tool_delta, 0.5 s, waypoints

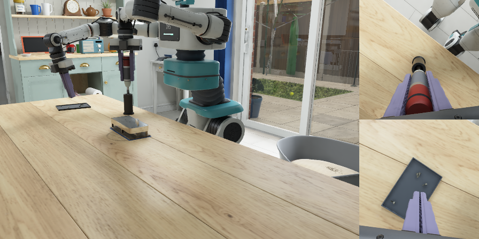R -508 289 1538, 21 97 12, 79 -9 -61, 2. L -224 194 1423, 0 100 0, 99 0 -15, 32. Base. Camera 1112, 0 26 97, 100 0 0

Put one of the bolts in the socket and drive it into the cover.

R489594475488469465498 L475497415500500500468 B500500500
